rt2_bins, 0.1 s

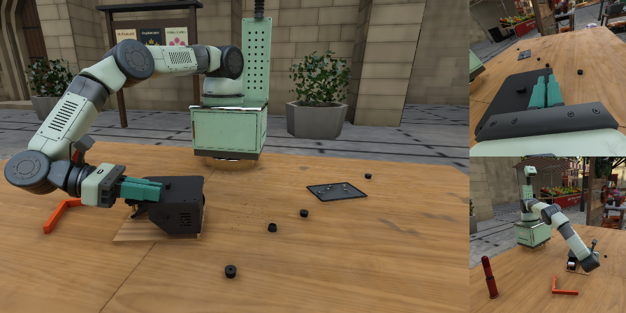R 515 -36 118, -30 93 -22, 95 30 -4, 8. Camera 934 229 353, -92 -21 -32, -22 97 0

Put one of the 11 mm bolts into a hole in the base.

0 127 128 128 128 128 128 255
